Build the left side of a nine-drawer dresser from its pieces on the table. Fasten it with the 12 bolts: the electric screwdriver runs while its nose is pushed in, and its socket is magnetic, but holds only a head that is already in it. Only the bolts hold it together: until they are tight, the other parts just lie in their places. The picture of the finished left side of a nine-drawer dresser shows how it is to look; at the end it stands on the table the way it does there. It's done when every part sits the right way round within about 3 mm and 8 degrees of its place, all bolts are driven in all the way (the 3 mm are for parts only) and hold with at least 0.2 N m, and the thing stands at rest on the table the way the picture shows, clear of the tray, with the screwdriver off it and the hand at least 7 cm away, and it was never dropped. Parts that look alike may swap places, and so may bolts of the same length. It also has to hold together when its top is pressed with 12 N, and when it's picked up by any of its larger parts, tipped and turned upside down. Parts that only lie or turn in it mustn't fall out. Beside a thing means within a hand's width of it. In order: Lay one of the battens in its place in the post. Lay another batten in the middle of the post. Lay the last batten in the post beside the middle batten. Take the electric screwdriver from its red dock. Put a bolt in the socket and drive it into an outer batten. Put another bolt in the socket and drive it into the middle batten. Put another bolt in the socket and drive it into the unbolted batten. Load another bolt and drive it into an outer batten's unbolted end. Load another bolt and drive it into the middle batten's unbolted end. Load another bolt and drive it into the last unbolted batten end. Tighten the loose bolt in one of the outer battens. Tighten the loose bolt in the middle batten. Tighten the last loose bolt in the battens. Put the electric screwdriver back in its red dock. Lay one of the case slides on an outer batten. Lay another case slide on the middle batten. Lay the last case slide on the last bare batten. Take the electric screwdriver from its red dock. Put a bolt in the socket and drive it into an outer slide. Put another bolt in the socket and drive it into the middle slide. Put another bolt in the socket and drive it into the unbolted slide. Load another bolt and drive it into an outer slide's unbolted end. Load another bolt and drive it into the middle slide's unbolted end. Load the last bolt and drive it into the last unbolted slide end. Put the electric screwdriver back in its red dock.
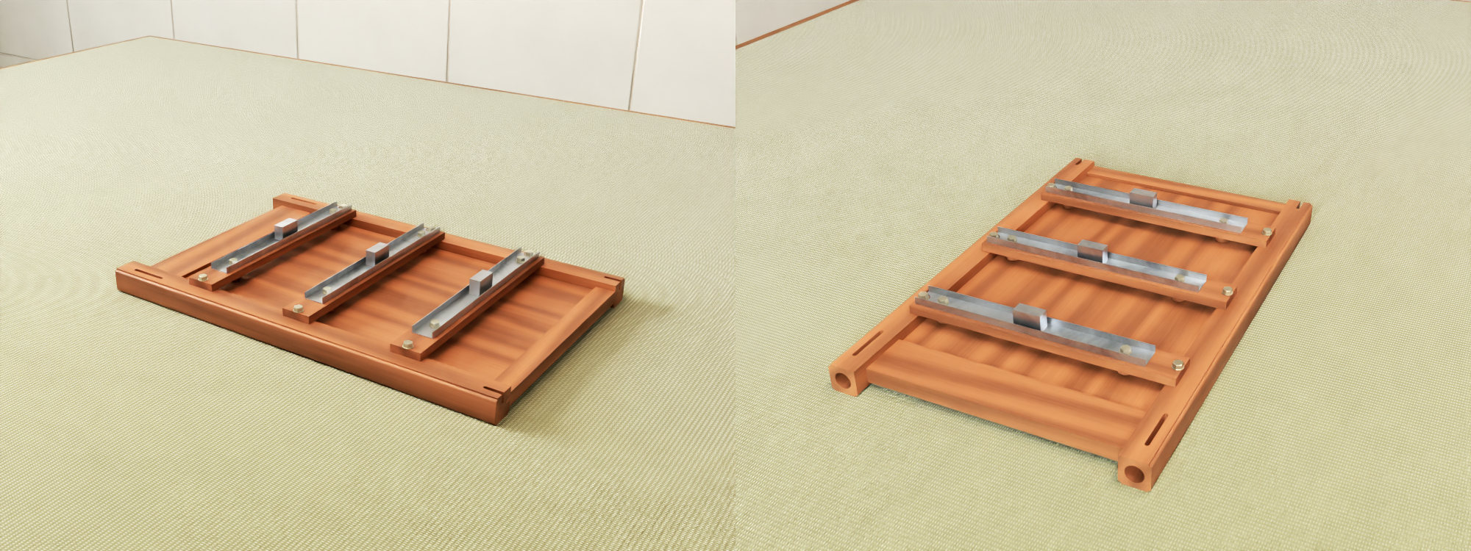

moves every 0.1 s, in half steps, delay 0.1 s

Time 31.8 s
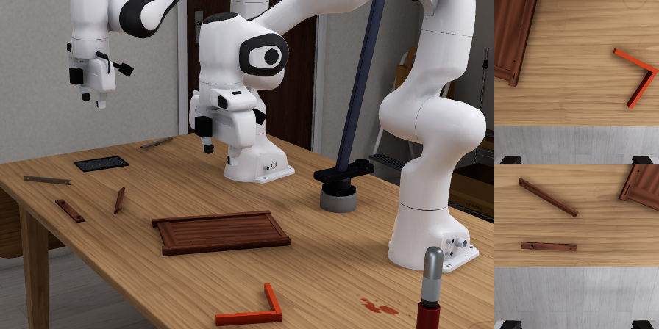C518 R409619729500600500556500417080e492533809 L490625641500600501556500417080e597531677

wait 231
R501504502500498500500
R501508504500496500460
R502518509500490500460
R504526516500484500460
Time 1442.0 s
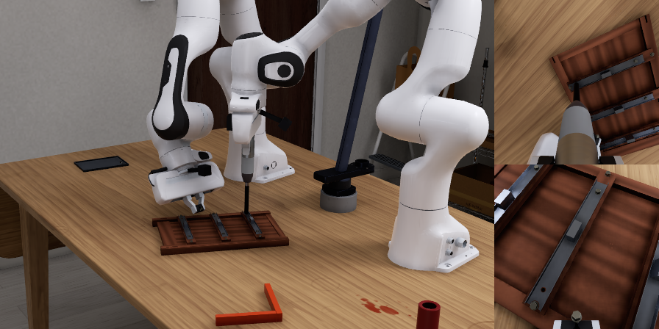C518 R475687722540577451422500437002e483544784 L506647726501600500481500402032e607538707

hold
hold
hold
hold
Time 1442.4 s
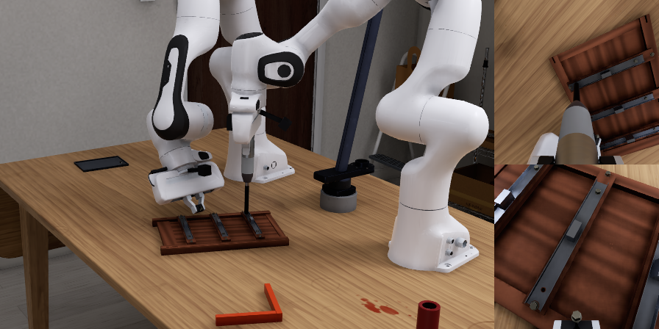C518 R475687722540577451422500437002e483544784 L506647726501600500481500402032e607538707

hold
hold
hold
hold
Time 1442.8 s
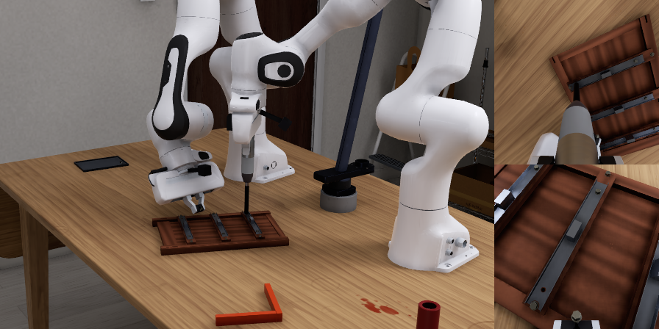C518 R475687722540577451422500437002e483544784 L506647726501600500481500402032e607538707

hold
hold
hold
hold
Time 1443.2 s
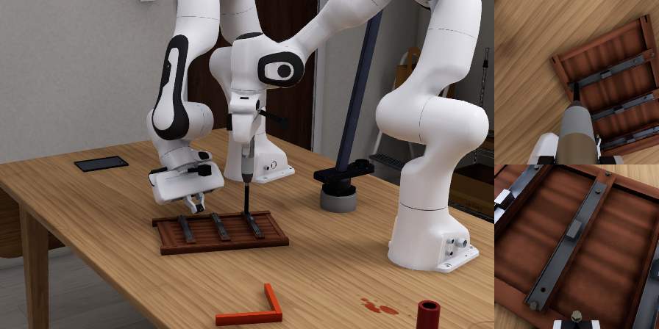C518 R475687722540577451422500437002e483544784 L506647726501600500481500402032e607538707

hold
hold
hold
hold
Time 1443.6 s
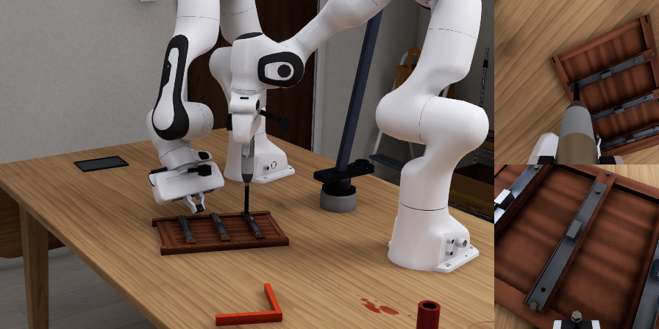C518 R475687722540577451422500437002e483544784 L506647726501600500481500402032e607538707

hold
hold
hold
hold
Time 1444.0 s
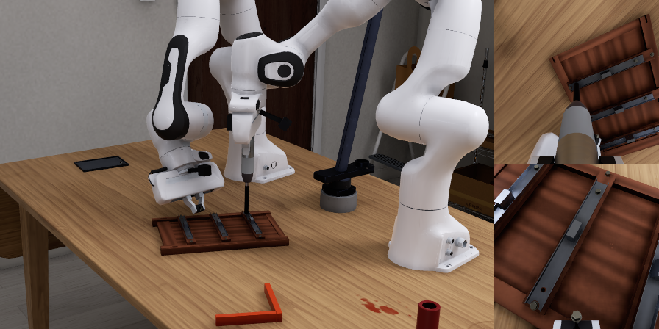C518 R475687722540577451422500437002e483544784 L506647726501600500481500402032e607538707

hold
hold
hold
hold
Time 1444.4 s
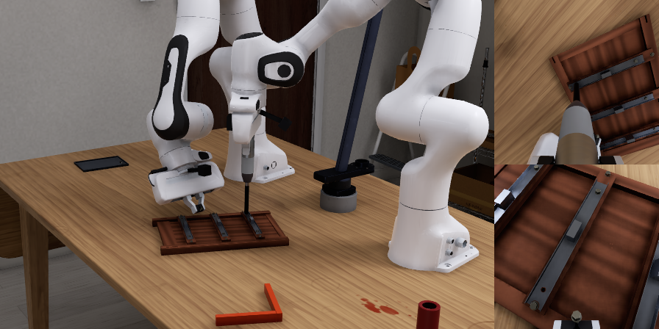C518 R475687722540577451422500437002e483544784 L506647726501600500481500402032e607538707

hold
hold
hold
hold
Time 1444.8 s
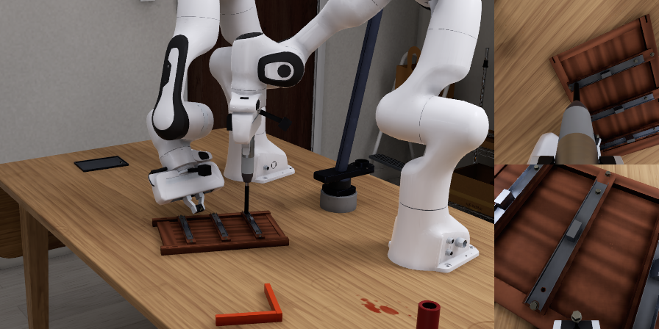C518 R475687722540577451422500437002e483544784 L506647726501600500481500402032e607538707

hold
hold
hold
hold
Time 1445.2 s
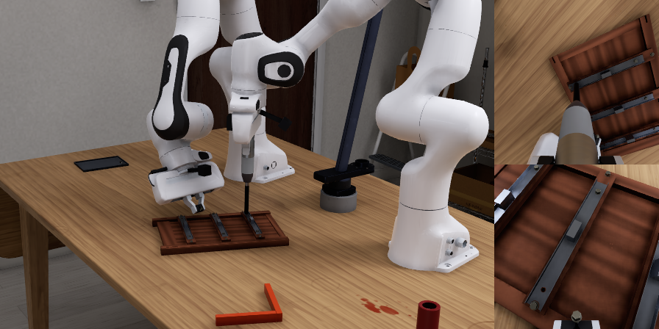C518 R475687722540577451422500437002e483544784 L506647726501600500481500402032e607538707

hold
hold
hold
hold
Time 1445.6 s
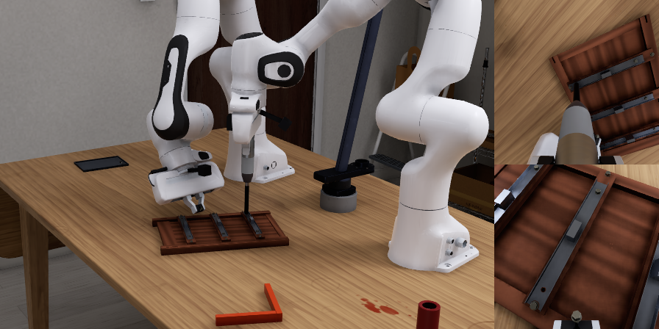C518 R475687722540577451422500437002e483544784 L506647726501600500481500402032e607538707

hold
R500502500
R500506500 L502504501
R500508500
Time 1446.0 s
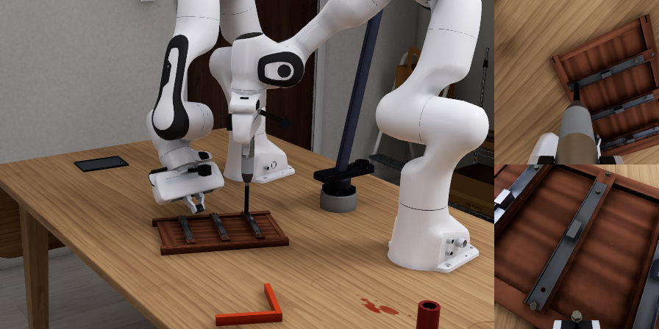C518 R475687722540577451422500437002e482545784 L506647726501600500481500402032e607538707

R500508500 L502504501
R500506500 L502504499
R500504500 L502502499
R500502500 L502502499
